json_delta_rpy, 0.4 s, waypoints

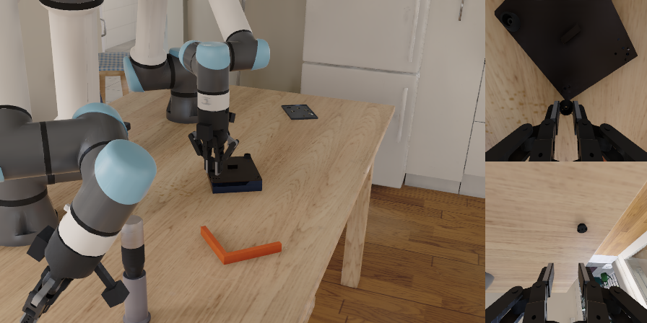R 376 -749 115, -51 -11 -85, 16 -99 3, 34. L 372 -89 80, 0 1 -100, 100 -10 0, 18. Camera 890 -1310 658, -31 86 -39, 94 35 2

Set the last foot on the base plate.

{"right": {"position": {"x": -0.7, "y": -32.3, "z": -52.0}, "rotation": {"roll": 0.0, "pitch": 10.0, "yaw": 0.5}}, "left": {"position": {"x": -1.0, "y": 0.5, "z": -1.0}, "rotation": {"roll": -0.4, "pitch": 0.3, "yaw": 0.1}, "grip": 0.00}}
